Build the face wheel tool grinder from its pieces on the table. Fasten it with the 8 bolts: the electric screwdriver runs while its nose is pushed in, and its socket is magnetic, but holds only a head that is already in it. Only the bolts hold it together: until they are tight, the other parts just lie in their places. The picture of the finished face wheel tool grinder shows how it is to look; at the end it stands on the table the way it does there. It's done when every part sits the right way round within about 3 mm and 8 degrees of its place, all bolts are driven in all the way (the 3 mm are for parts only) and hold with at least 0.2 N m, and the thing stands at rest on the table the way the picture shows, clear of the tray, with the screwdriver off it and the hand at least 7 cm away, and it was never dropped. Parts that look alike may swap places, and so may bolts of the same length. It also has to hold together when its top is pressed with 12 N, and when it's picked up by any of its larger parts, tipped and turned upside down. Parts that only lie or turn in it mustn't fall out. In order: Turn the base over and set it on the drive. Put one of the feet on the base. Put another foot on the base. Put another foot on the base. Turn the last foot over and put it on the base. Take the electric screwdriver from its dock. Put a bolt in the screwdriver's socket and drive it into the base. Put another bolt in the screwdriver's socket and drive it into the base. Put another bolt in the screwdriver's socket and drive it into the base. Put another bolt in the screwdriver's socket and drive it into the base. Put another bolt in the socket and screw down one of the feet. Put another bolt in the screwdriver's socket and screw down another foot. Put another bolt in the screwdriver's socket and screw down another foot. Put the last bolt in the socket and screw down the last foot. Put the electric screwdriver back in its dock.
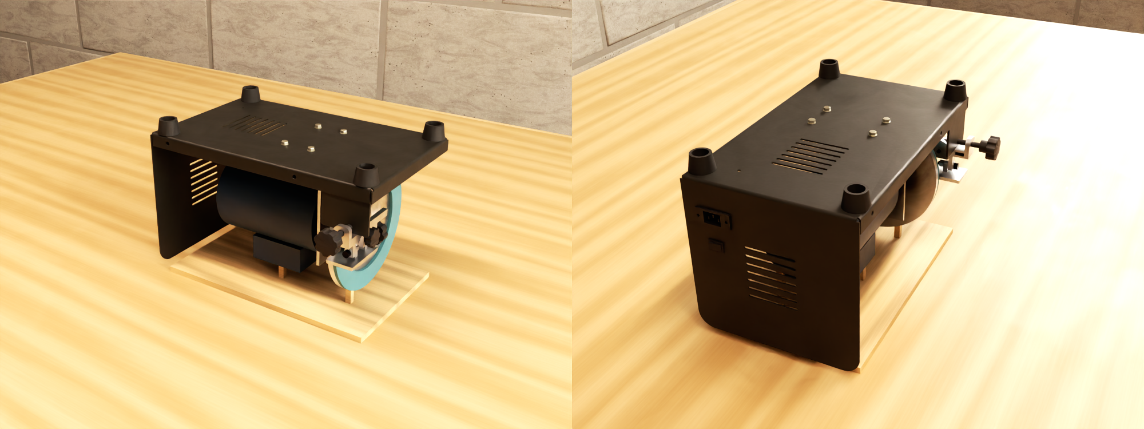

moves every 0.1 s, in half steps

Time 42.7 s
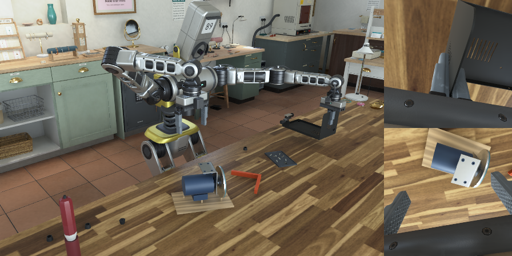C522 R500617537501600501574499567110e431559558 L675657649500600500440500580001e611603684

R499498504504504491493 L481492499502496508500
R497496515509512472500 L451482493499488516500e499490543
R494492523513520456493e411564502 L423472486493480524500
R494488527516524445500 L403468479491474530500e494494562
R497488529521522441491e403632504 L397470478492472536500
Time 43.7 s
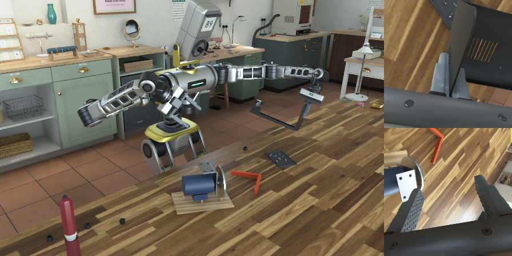C522 R503610550575562522554423533070e404615559 L633644641461590479418476551001e608603708

R538476543541490448493 L396454485506478548500e492500526
R544474545541484451500 L400452487508478549500
R550472544540476455493 L400448487509478550500
R554478544541468458500 L403456489514480551500
R558476542542464461494e579572474 L410452490517482550500
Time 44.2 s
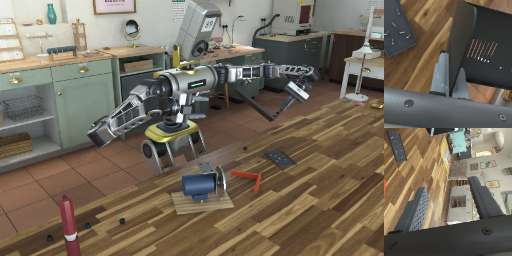C522 R515604561585512551512401504056e412634560 L607633638434571474425441530001e606603714

R562478545538460463500 L414450492517484550500e495502514
R567480548535458466494e627582485 L418450492517486553500
R569482555531458468500 L421448492517488553500e494496513
R571492563527460478492e631562507 L424454494520488552500
R572496571520468485500 L426448495518488551500e493500517
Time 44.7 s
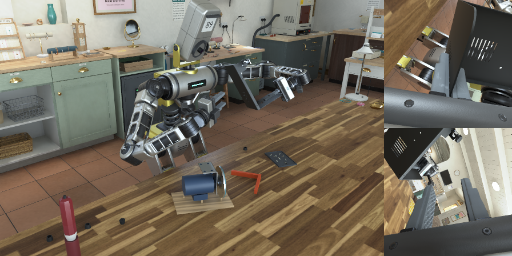C522 R533599575558470576487405472036e445653557 L585621636414543473453412509001e605604717

R572508579512478496500 L427450496518490551500
R568514585500490510500 L430444493517492553500
R559528587489500524500e530494484 L430450493519492554500
R551536581480510532500 L432450493518490551500e490506518
R539536568477514533500 L441454494516490547500
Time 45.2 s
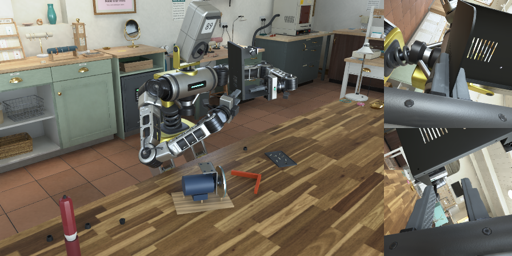C522 R551604598554477581501404472036e460654556 L566609635405509470495401487001e603605722

R525526549480514525500 L453462494513492538500
R515520527486510517500 L469476496506496526500
R506510509 L487486498501498513500
hold
R498500499499502502500 L500496500496502502500
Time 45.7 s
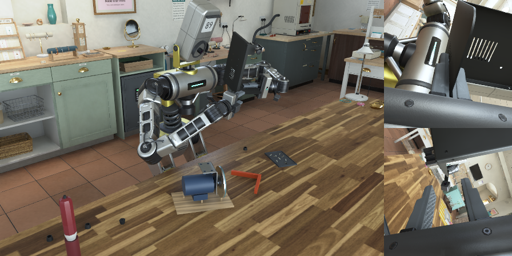C522 R555608605561493579512402482036e459647552 L559604635406494466514403480001e601605725

L500496500493502503500
L500496500493500500500
L500496500494500501500
hold
hold
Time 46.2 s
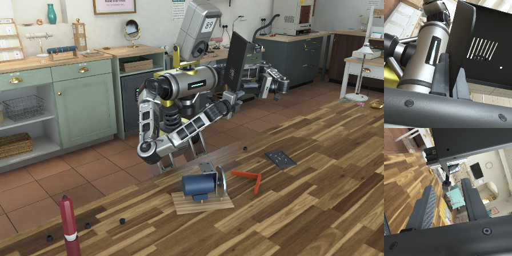C522 R555608605561494579512402482036e459647551 L560604635406493467513402482001e601605724

hold
hold
hold
L500498500496500502500
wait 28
R504500508
R520500531
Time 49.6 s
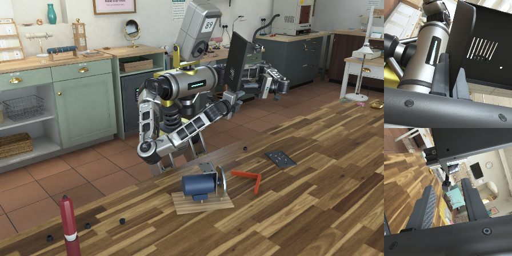C522 R555608605562494579512402482036e459647551 L560604634406493467513402483001e601605724

R533500551502502501500
R541500560 L500496500
R544498559
R545496558
R540496552
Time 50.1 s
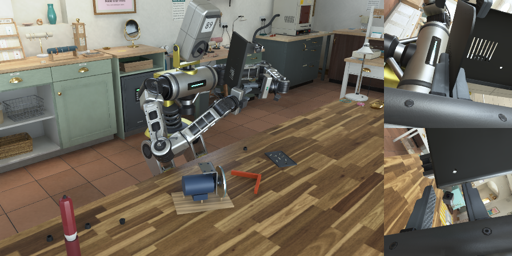C522 R566607620562493578513403482036e473646553 L560604634406493467513402483001e601605724

R532498539
R521498526
hold
hold
hold
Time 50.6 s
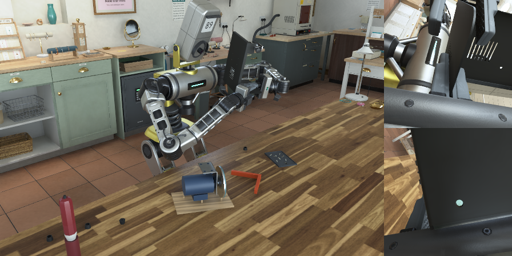C522 R571607626562493578513403482036e480644555 L560604634406493467513402483001e601605724

R500500500500500500464
hold
hold
hold
R500498500500500500500
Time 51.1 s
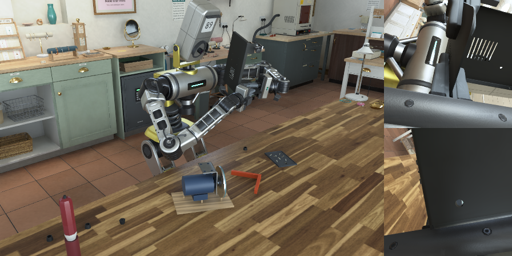C522 R571607626562494578513403482001e480644554 L560604634406493467513402482001e601605724

hold
hold
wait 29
L500500500500500500529
hold
hold
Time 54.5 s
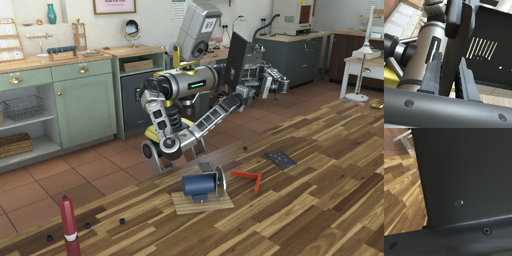C522 R571607626562494578513402482001e480644555 L560604634406494467513402482030e601605724

hold
hold
L517502507
L545504516
L568504525
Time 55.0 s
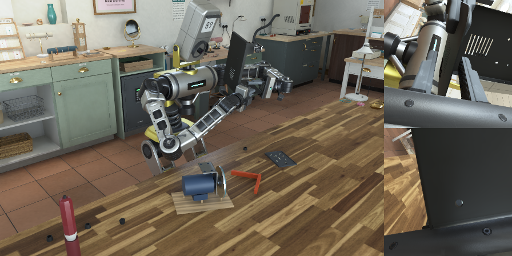C522 R571607626562493578512402482001e480645555 L566604637406493467513402483030e601605725

L578504527
L572502530
L559500531
L544494520
L532488507
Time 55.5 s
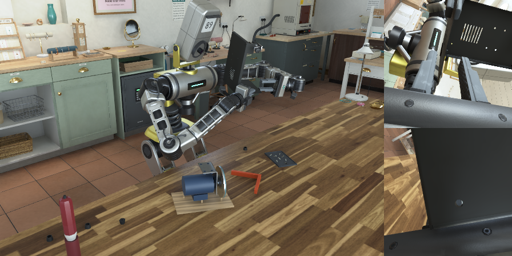C522 R571607626562493578512402482001e480645555 L582604643406493467513402483030e601605726

L518488498
hold
hold
hold
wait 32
L499500502 B497500503
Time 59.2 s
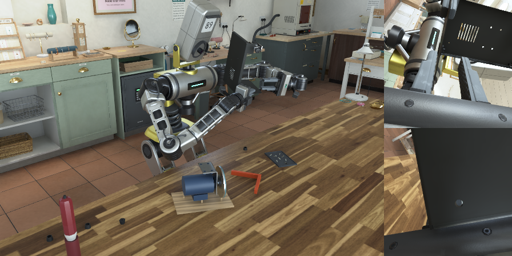C522 R571607626562493578512402482001e480645555 L584603643406493467513402483030e601605724

R501500506501498503500 L500500507500498500500 B490500510
R504498515499496502500 L502498518500494500500 B479500521
R506496526499492502500 L502498528498492499500 B468499533
R506496533499490502500 L502498536498490499500 B457498543
R506498533501490503500 L500498536500490500500 B449497552
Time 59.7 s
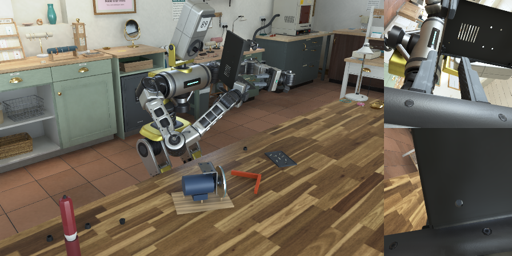C522 R566607647550494586515402484001e484645566 L576603665412493454515402485030e582604749

R504498529502492501500 L498498535500492500500 B442497559
R504498527500494500500 L499500530500492500500 B437497565
R503498521499494502500 L497500525500494500500 B434496568
R499496516 L496500517500496500500 B432495570
R498496506 L497500508 B432495569
